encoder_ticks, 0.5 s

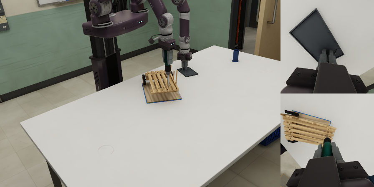R joints -2 47 12 89 3 31 -68, 506 -167 250, 1 2 -100, 92 -38 0, 31. L joints 13 66 42 72 59 0 -151, 376 264 15, 0 0 -100, -98 -20 0, 10. Torso joints 863. Base. Camera 1249 -1344 794, -56 69 -47, 80 60 -8
2026,2579,2189,3064,2085,2399,1276,31,2197,2797,2521,2872,2714,2050,335,10,863,0,0,2048

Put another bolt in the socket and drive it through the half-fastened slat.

2024,2581,2191,3064,2084,2396,1278,21,2197,2797,2522,2871,2714,2049,335,10,863,0,0,2048
